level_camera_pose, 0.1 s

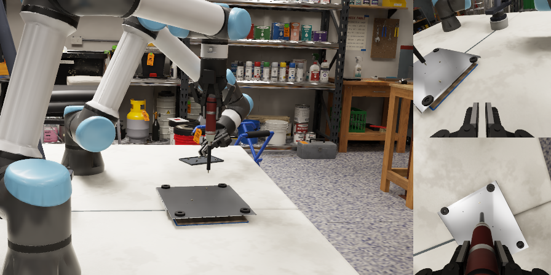R 22 216 1485, -1 100 1, 96 1 -26, 32. L 10 382 1718, -49 47 -74, -73 24 64, 8. Camera 485, 1 19 98, 100 -4 0
R506554621499600501596501474032 L503595679451547426427524564008

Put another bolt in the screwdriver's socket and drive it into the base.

R509558610499600500596501474022 L502596690448560439445531577009
